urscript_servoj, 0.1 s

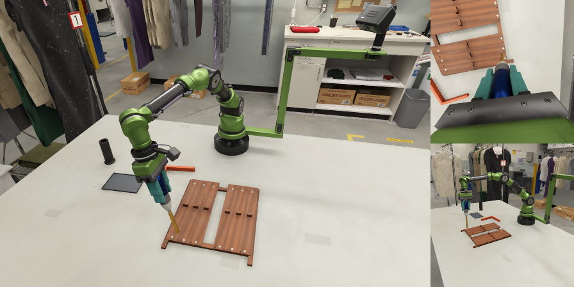R joints 10 44 -13 56 -6 98 35, 539 -99 185, 8 24 -97, 100 2 8, 34. Camera 987 174 691, -80 -21 -56, -24 97 -2
servoj([0.1675, 0.7755, -0.2337, 0.9758, -0.1018, 1.7185, 0.6150])
rq_move(164)

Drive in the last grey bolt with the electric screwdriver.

servoj([0.0482, 0.7968, -0.3015, 0.9102, -0.2533, 1.7631, 0.7024])
rq_move(190)
